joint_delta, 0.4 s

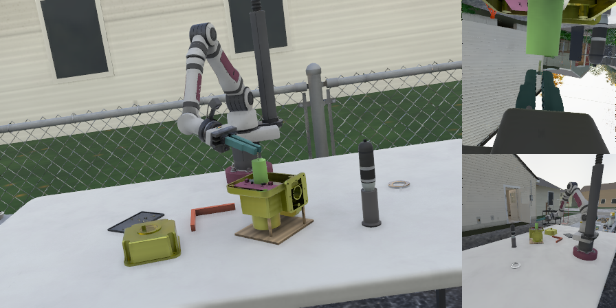R joints 26 35 116 77 79 7, 489 13 981, 68 68 -26, -71 71 2, 6. Camera 1689 -28 1258, -97 -2 -23, 2 99 -14

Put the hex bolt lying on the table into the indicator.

R500507499499502508494
